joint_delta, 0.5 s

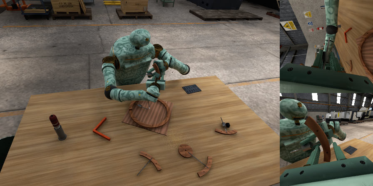R joints 104 29 -59 69 -61 118 -119, 544 -79 1053, -62 78 -10, 75 63 20, 42. L joints 93 23 -54 119 -112 46 -114, 480 -105 1049, 8 -99 -11, 32 13 -94, 23. Torso joints 117. Base. Camera 1116 -678 1631, -59 46 -66, 58 82 6

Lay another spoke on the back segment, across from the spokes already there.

R502499499498497503498458 L500500500500500500500490 B500500500
